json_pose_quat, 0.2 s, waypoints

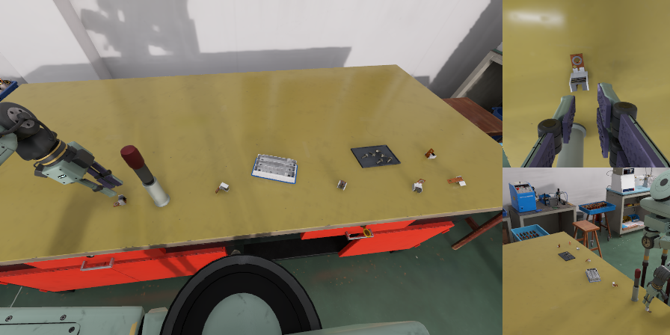R 595 362 74, 2 -28 -96, 100 7 0, 22. Base. Camera 232 -8 554, 63 -7 -77, -11 -99 0
{"arm": {"position": [0.595, 0.362, 0.074], "rotation": [0.103, 0.674, 0.725, -0.096], "gripper": 0.022}, "base": [0.000, 0.000, 0.000]}

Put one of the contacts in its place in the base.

{"arm": {"position": [0.591, 0.359, 0.075], "rotation": [0.085, 0.434, 0.896, -0.040]}}
